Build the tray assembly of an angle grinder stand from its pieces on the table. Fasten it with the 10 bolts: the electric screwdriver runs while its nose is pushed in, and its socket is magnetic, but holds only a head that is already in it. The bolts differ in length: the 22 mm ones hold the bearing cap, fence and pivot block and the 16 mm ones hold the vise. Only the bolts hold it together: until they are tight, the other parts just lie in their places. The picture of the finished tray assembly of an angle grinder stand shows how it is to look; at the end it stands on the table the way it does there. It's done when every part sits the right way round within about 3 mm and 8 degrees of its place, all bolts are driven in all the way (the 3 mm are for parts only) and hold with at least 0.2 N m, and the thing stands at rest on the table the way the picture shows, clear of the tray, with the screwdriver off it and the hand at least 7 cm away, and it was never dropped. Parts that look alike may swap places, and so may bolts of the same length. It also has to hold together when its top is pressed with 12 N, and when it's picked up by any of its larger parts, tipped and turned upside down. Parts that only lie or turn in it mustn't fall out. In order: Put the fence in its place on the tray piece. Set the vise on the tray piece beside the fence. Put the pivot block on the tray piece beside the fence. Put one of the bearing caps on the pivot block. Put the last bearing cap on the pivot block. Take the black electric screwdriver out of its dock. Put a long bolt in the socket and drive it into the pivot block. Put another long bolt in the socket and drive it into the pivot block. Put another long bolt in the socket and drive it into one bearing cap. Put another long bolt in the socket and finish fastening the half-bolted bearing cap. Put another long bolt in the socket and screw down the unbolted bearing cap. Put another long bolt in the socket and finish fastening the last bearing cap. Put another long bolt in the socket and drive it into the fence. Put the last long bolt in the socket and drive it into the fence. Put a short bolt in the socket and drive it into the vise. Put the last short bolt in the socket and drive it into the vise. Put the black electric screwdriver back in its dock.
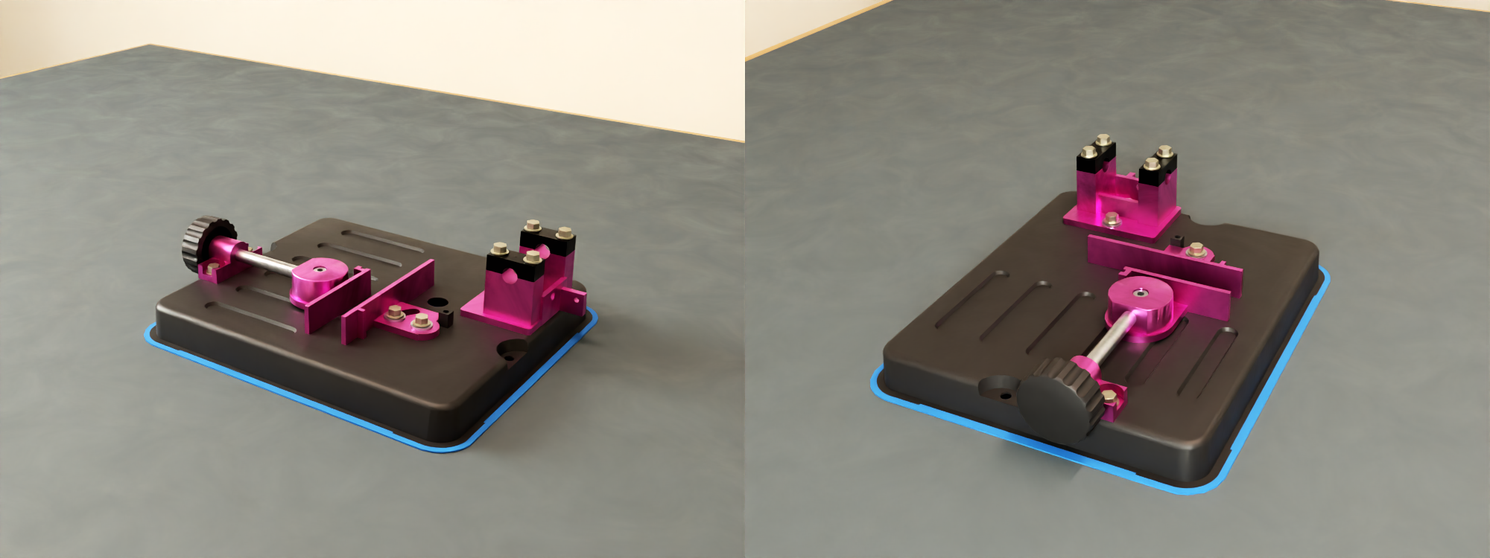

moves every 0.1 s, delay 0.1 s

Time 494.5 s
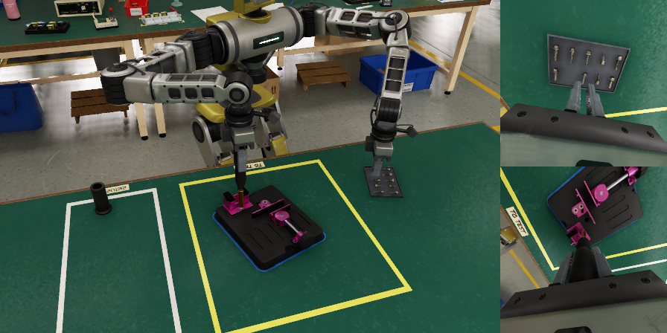C537 R494666472500600500524500403035e423615485 L597704510501600500486501401012e611612570

R500506500 L500515499e500514499
R500506500e500498500 L500511499
R500505500 L500507500e502510502
Re499497501 L500504500
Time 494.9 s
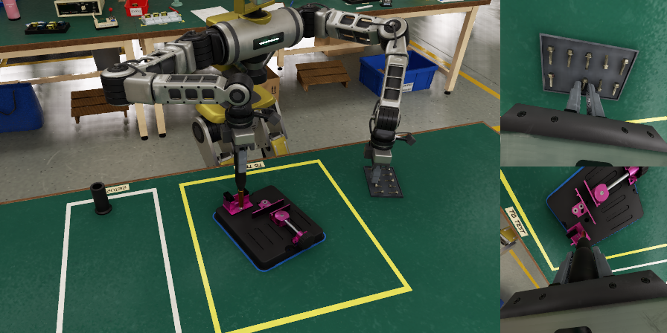C537 R494667472500600500524500403035e423615485 L597709509501600500486500401012e610617569

L500504501
hold
R499505500
L500501500500501500488
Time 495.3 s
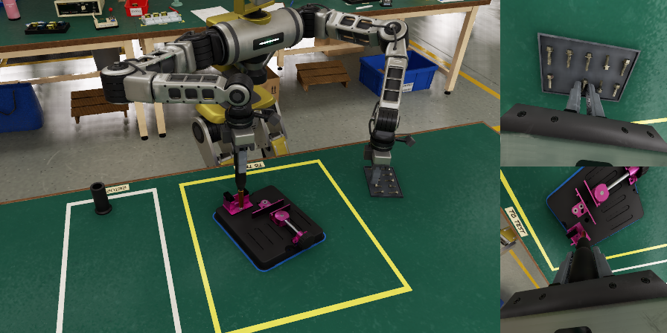C537 R494667472500600500524500403035e423615485 L597710510501600500486500401012e611618569

hold
R500505500
hold
hold
